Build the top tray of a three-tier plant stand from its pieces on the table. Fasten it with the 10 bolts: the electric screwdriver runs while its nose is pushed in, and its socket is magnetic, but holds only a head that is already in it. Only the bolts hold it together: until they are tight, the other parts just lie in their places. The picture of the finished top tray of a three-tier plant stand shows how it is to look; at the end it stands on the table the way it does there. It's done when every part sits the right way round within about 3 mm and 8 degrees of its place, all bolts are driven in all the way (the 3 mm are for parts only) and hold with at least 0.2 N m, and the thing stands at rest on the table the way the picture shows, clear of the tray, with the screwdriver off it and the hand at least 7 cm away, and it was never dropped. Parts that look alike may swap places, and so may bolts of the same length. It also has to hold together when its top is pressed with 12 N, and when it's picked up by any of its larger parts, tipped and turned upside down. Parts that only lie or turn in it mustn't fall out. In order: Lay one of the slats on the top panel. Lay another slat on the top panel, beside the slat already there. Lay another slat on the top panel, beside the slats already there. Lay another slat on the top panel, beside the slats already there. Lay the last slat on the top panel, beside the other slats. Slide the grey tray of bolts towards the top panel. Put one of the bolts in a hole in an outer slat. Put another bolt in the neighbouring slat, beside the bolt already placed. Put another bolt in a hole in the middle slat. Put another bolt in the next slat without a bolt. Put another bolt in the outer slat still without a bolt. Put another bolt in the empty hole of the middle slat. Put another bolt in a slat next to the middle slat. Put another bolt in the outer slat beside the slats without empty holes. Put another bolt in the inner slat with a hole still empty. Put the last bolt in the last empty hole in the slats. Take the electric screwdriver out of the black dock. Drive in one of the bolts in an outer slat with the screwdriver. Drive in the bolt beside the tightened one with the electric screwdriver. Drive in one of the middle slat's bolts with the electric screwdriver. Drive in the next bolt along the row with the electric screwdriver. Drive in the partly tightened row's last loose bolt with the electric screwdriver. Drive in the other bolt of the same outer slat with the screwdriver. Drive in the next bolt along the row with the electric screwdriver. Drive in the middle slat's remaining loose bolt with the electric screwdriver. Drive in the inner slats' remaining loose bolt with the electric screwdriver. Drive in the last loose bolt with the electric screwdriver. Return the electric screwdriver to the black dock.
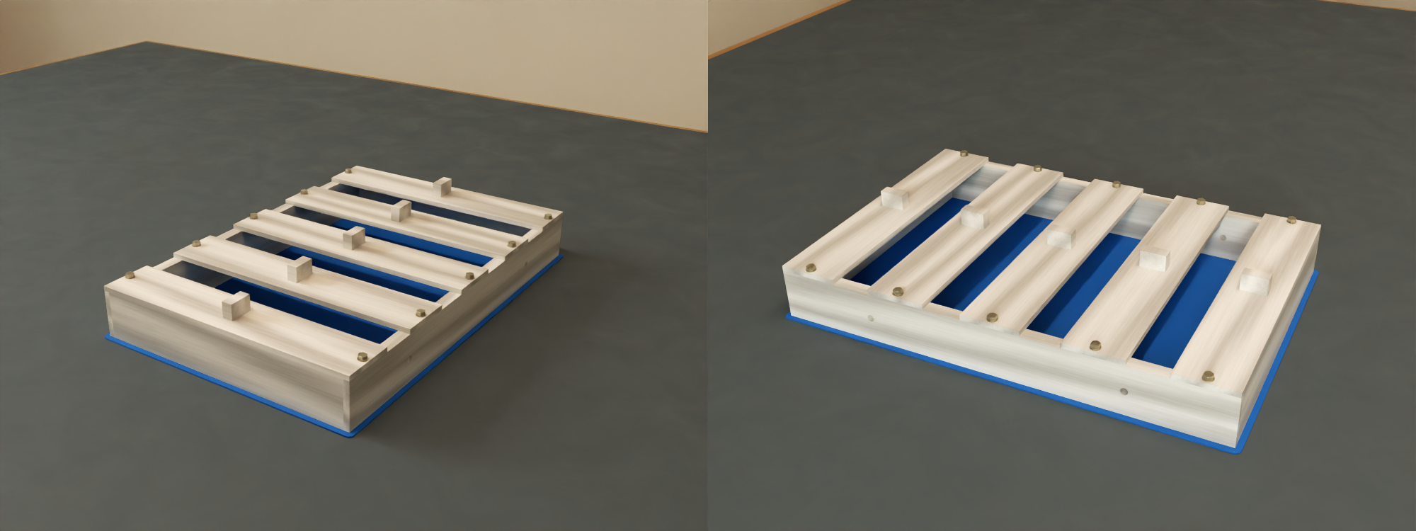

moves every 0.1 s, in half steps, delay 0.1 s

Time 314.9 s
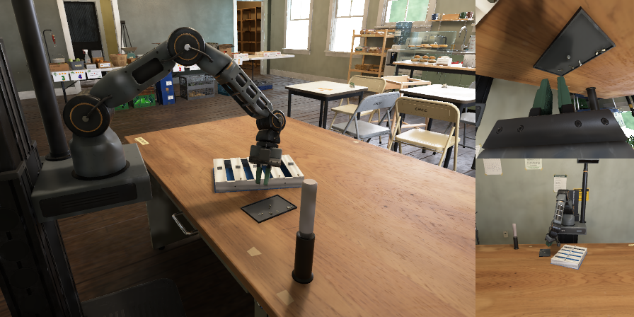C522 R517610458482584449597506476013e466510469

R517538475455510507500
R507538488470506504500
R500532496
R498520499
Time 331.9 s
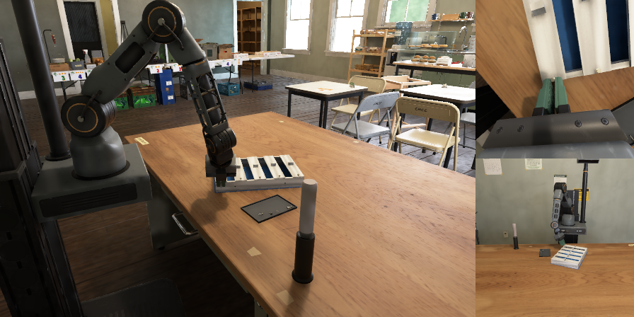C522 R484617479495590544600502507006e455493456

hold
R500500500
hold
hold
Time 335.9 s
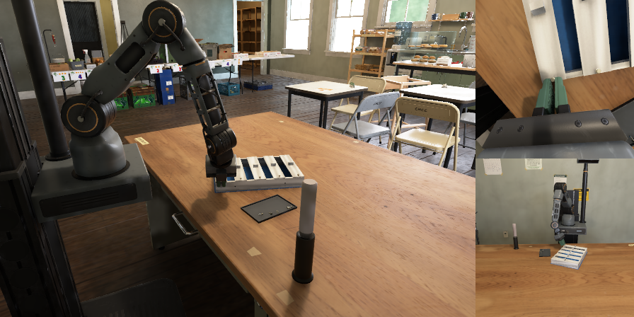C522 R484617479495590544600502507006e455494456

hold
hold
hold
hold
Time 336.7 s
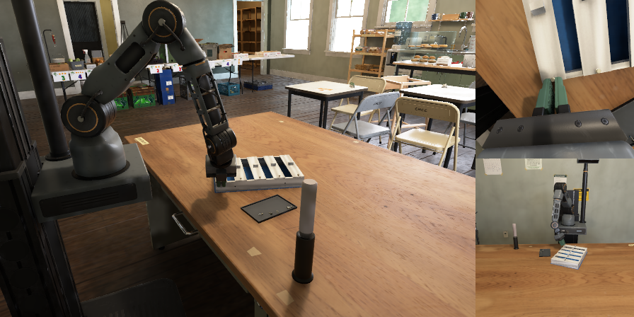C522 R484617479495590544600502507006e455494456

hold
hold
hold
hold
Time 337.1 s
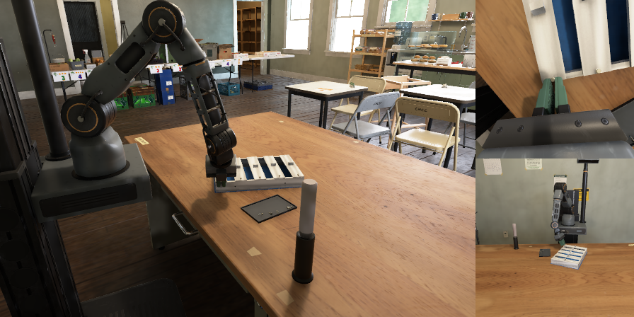C522 R484617479495590544600502507006e455494456

hold
hold
hold
hold
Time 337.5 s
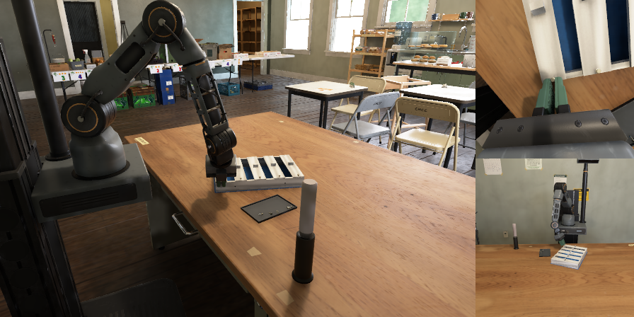C522 R484617479495590544600502507006e455494456

hold
hold
hold
hold
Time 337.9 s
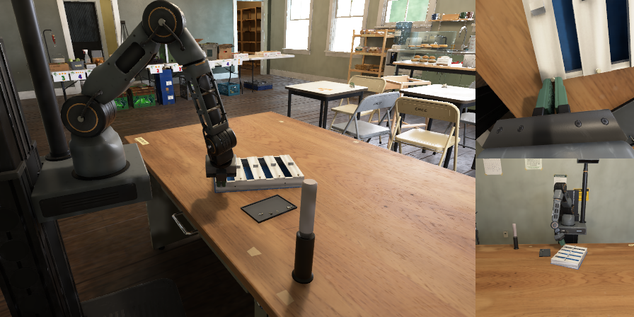C522 R484617479495590544600502507006e455494456

hold
hold
hold
hold
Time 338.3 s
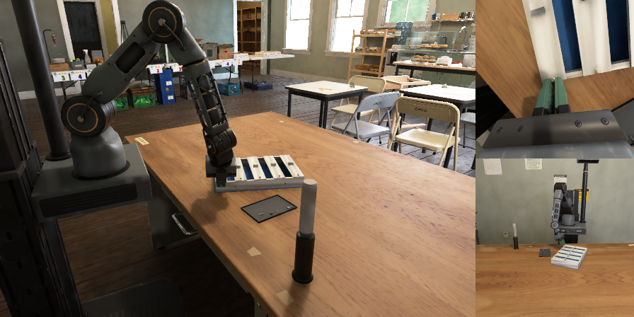C522 R484617479495590544600502507006e455494456

hold
hold
hold
hold
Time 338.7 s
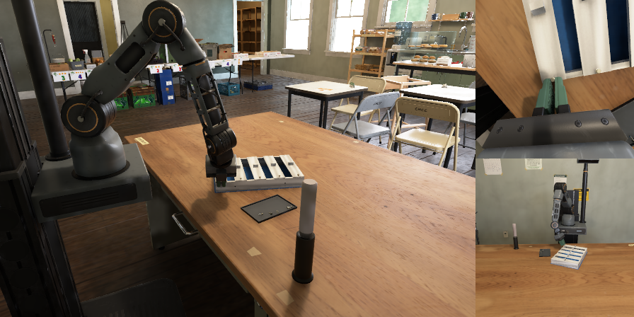C522 R484617479495590544600502507006e455494456

hold
hold
hold
hold
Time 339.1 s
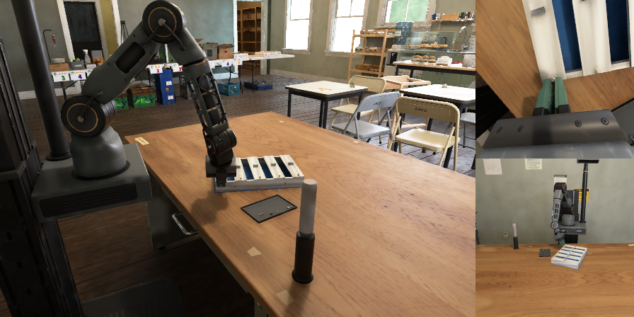C522 R484617479495590544600502507006e455494456

hold
hold
hold
hold
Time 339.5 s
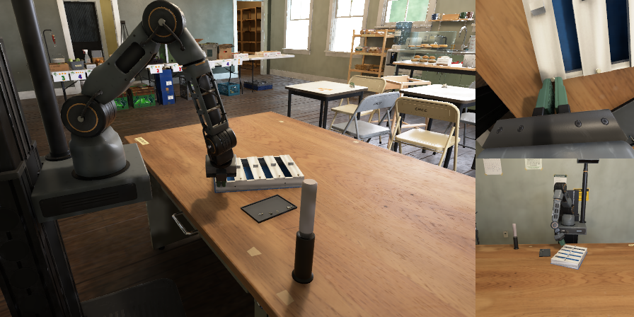C522 R484617479495590544600502507006e455494456

hold
hold
hold
hold
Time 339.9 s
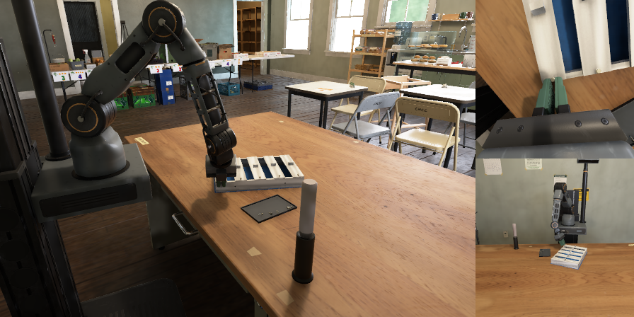C522 R484617479495590544600502507006e455494456

hold
hold
hold
hold
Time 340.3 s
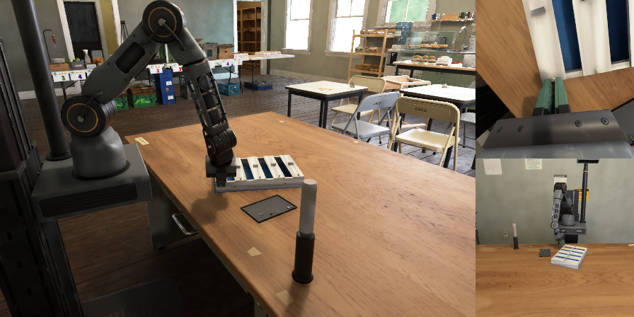C522 R484617479495590544600502507006e455494456

hold
hold
hold
hold
hold
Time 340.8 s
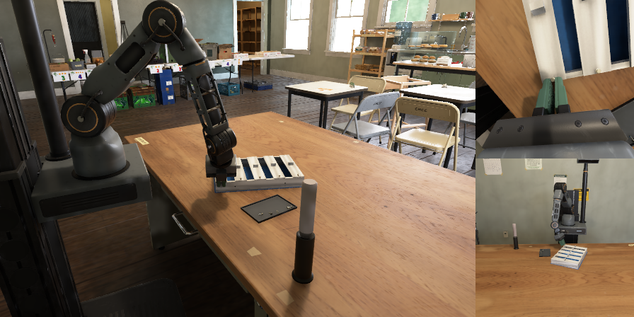C522 R484617479495590544600502507006e455494456

hold
hold
hold
hold
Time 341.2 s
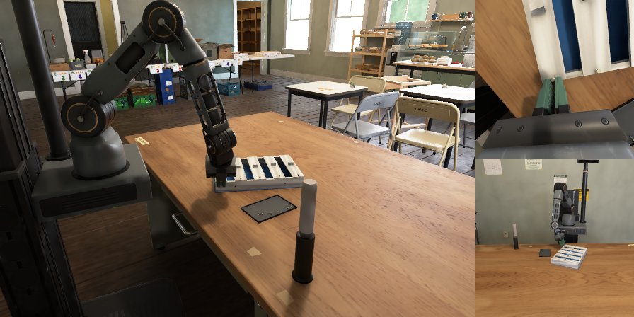C522 R484617479495590544600502507006e455494456

hold
hold
hold
hold
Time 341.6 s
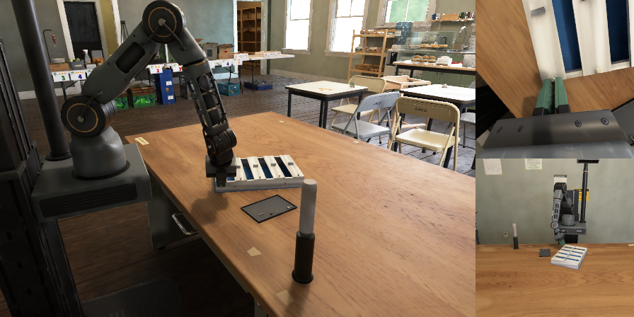C522 R484617479495590544600502507006e455494456

hold
hold
hold
hold
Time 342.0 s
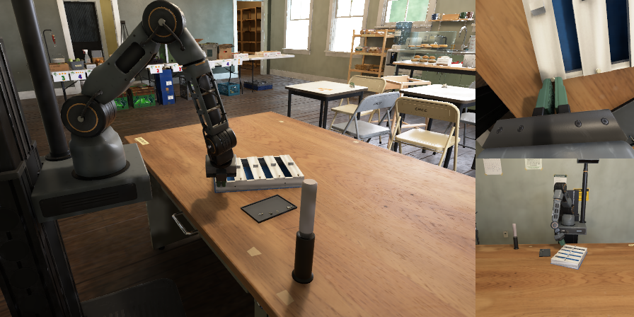C522 R484617479495590544600502507006e455494456

hold
hold
hold
hold
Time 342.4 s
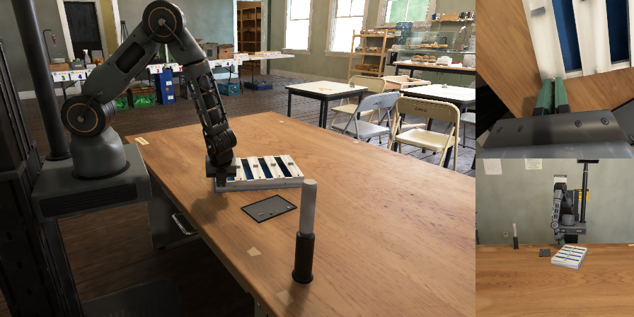C522 R484617479495590544600502507006e455494456

hold
hold
hold
hold
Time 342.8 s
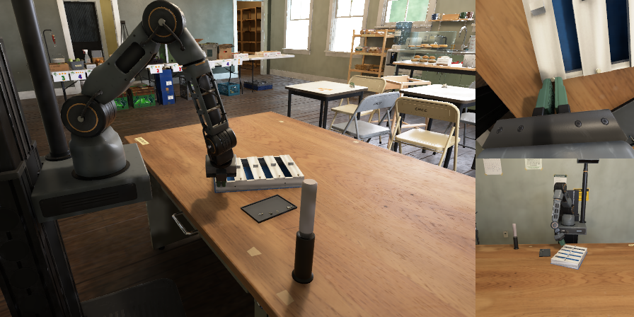C522 R484617479495590544600502507006e455494456

hold
hold
hold
hold
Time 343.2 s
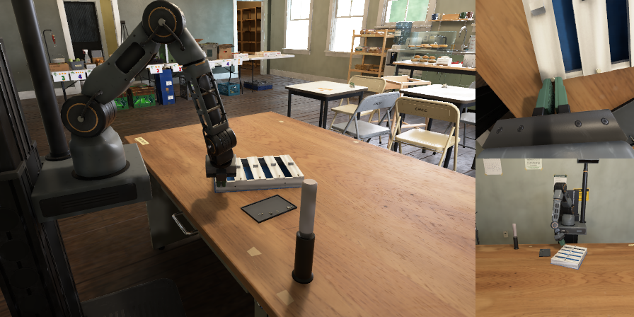C522 R484617479495590544600502507006e455494456

hold
hold
hold
hold
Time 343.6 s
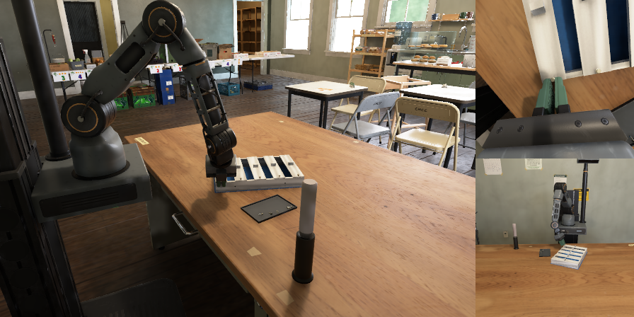C522 R484617479495590544600502507006e455494456

hold
hold
hold
hold
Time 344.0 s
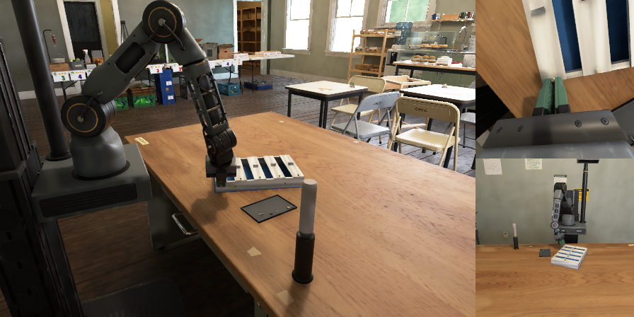C522 R484617479495590544600502507006e455494456

hold
hold
hold
hold
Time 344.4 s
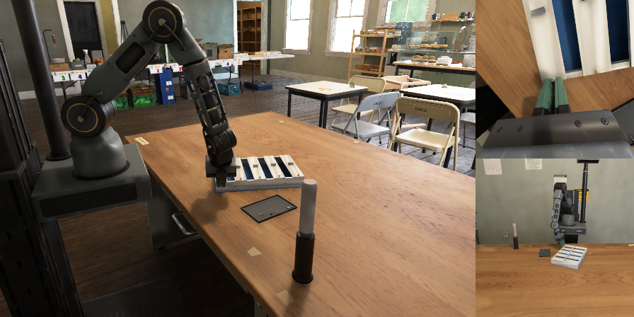C522 R484617479495590544600502507006e455494456

hold
hold
hold
hold
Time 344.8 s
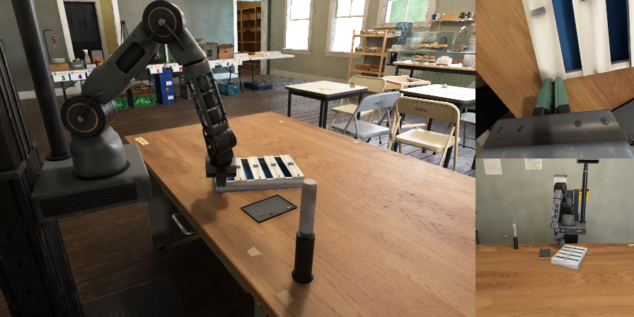C522 R484617479495590544600502507006e455494456

hold
hold
hold
hold
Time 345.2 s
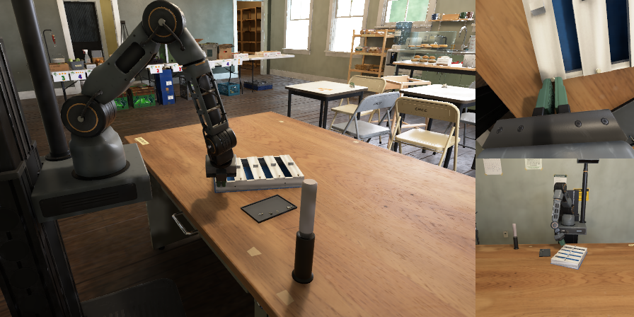C522 R484617479495590544600502507006e455494456

hold
hold
hold
hold
hold
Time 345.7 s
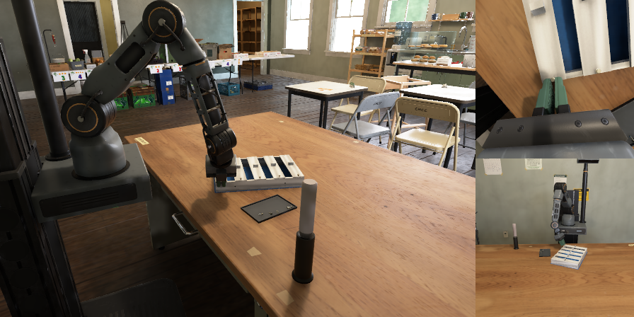C522 R484617479495590544600502507006e455494456

hold
hold
hold
hold
